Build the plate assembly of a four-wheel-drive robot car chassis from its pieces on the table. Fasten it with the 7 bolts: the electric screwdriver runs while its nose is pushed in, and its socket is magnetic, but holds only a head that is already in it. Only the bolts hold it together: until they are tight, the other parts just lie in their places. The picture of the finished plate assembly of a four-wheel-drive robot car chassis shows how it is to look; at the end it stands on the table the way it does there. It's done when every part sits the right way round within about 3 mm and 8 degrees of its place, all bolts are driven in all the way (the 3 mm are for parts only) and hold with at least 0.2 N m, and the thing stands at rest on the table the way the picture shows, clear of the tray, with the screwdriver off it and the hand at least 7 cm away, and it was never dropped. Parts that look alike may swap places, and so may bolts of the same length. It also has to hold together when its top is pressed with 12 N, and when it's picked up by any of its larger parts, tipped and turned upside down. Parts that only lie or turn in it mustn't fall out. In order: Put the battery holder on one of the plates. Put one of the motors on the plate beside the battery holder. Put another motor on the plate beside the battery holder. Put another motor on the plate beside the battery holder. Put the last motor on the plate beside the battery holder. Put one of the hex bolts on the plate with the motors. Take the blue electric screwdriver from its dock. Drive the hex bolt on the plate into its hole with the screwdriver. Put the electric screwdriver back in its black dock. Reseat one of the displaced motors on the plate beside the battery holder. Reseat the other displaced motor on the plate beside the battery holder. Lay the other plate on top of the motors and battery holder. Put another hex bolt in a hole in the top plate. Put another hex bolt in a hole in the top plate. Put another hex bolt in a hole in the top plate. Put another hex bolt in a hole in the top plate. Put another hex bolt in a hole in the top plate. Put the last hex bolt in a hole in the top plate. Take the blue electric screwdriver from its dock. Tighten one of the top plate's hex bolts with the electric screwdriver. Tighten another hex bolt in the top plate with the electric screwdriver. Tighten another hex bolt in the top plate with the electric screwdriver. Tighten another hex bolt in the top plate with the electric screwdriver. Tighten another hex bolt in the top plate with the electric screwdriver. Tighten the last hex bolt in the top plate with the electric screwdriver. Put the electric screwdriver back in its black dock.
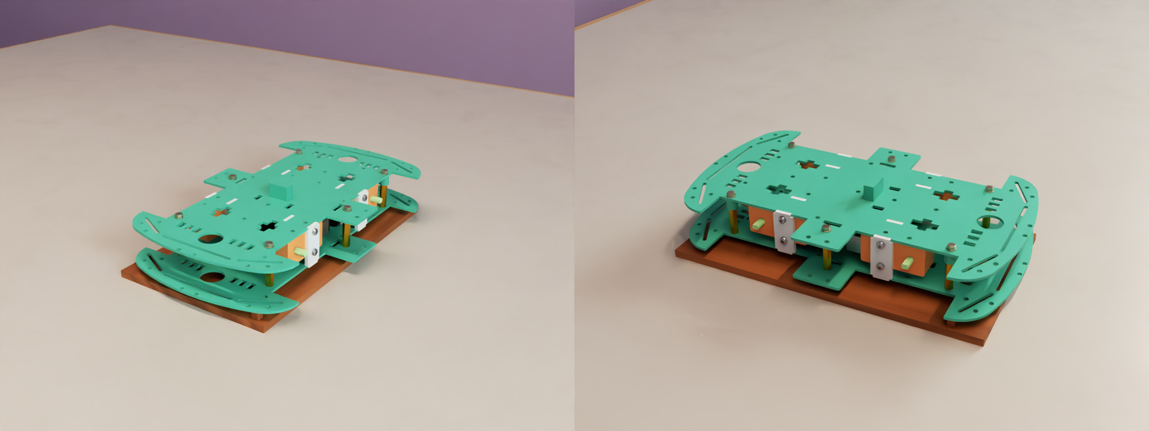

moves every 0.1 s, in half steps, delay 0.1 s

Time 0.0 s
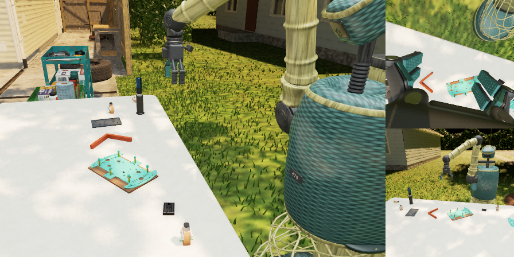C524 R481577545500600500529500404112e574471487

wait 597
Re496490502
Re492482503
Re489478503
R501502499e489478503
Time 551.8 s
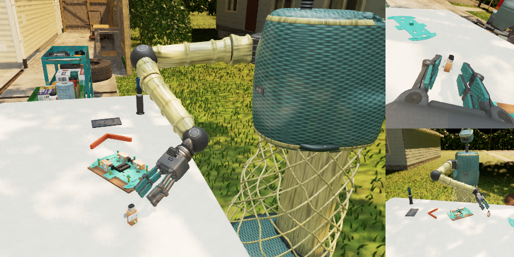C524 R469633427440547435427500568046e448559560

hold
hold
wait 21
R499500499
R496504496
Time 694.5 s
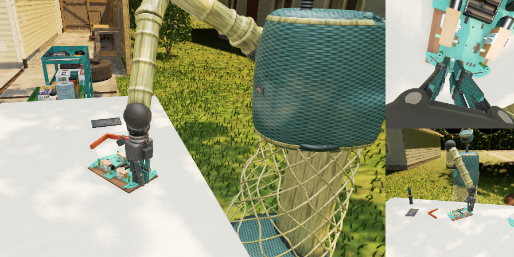C524 R457643463500600500562500578011e473485529

R499462504500502500500
R496442513500506500540
R493424529500512500500
R491416543500518500500
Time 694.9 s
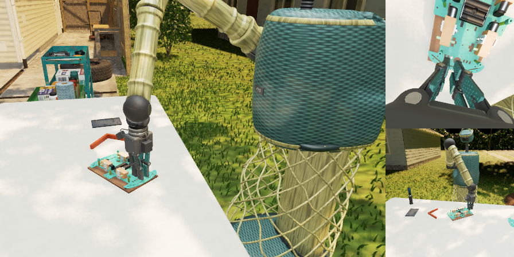C524 R457633465500600500565500576025e475477536

R490414553500522500500
R490418559501524499500
R486420563501526499500
R483422566501528499500
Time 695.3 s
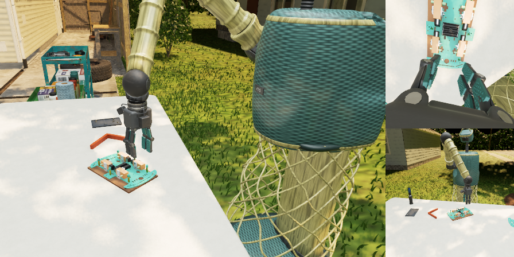C524 R455615477500600500577500564051e481462551

R487424567500530500500
R489426571500532500500
R488436581501534499500
R484446591501536499500
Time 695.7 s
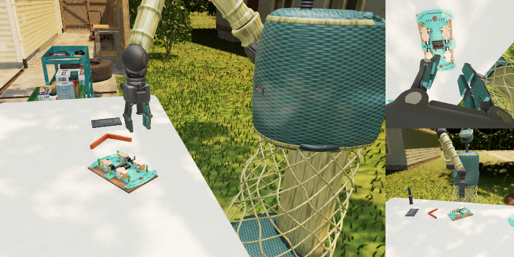C524 R452599492499600499589501545051e489451566

R482452594501536499500e535464575
R484454591501536499500
R486460590503538500500
R487470591503538500500
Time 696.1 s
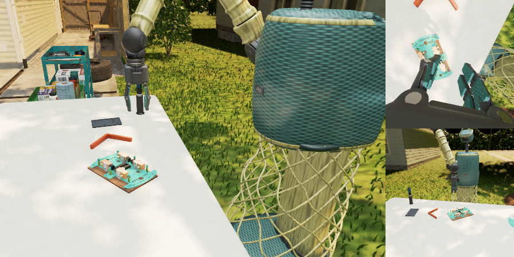C524 R449589512500600499598500520051e498443581

R486474593500538500500
R486478593500538500500
R486480593503538500500
R487482588503538500500e530484541
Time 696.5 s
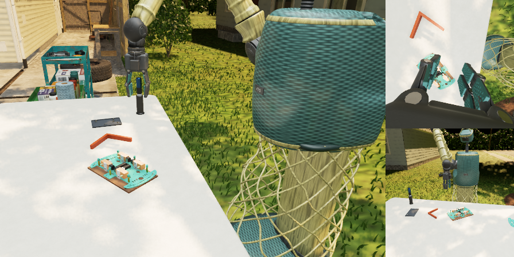C524 R446583532500600499600500492051e506438592

R487490586501536501500
R484496591501536501500
R483496590501538499500
R483496587501538499500
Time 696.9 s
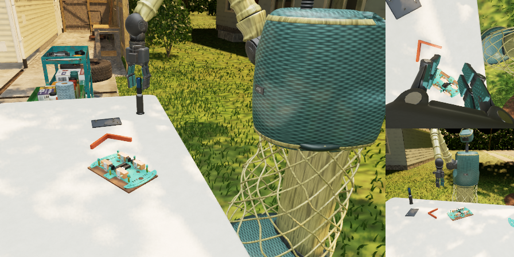C524 R443581548499600499595501468051e510437599

R483500587501538501500
R486506590501538501500
R484506591503536500500
R482506591503536500500
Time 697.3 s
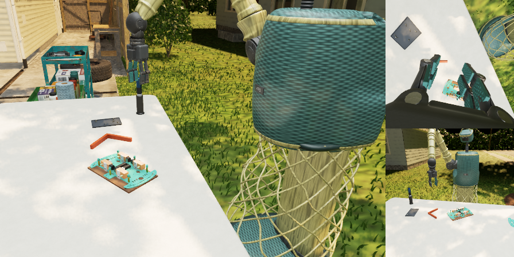C524 R440582570499600499580500440051e514436607

R482508591500538500500
R482512591500538500500
R482514594501536501500e497510524
R482512594503538500500
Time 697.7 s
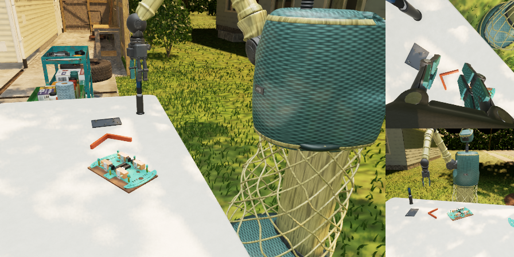C524 R436584590499600499560499420051e514437613

R484510591503538500500
R484508591501538501500
R486506587500536500500
R484504586500536500500
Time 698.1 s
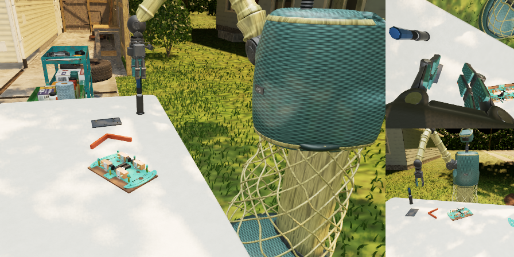C524 R432586610499600499535500406051e514440618

R483504587503538500500
R481504586503536500500
R483506584501536501500
R484508583500534500500e488518525
